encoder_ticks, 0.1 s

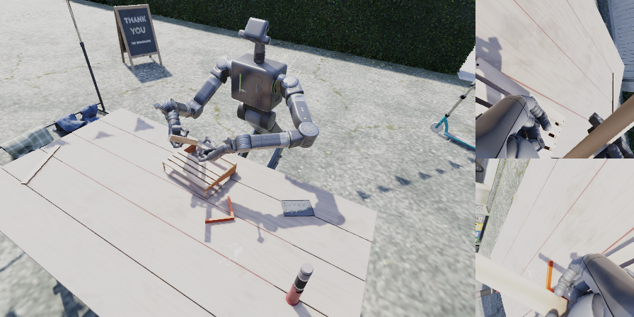R joints 49 10 -19 82 64 -72 95, 609 3 257, 1 100 -1, 66 -2 -75, 12, tips 18 28 107, 18 65 108, 6 45 63, -10 43 56, -22 42 51. L joints 71 45 -75 90 110 -33 92, 570 52 225, -1 -100 0, -66 1 75, 27, tips 16 -18 106, 16 -76 107, 6 -44 74, -10 -40 66, -21 -39 60. Torso joints 273. Base. Camera 1237 714 948, -64 -42 -65, -59 81 5
2610,2167,1830,2981,2775,1232,3131,12,18,28,107,18,65,108,6,45,63,-10,43,56,-22,42,51,2858,2557,1198,3074,3300,1673,3091,27,16,-18,106,16,-76,107,6,-44,74,-10,-40,66,-21,-39,60,273,0,0,2048

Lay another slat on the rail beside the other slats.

2606,2171,1827,2986,2785,1247,3140,0,17,34,104,19,59,105,6,45,63,-11,43,56,-21,42,51,2855,2562,1203,3074,3306,1668,3082,27,16,-17,106,16,-76,107,6,-44,74,-10,-40,66,-21,-39,60,272,0,0,2048
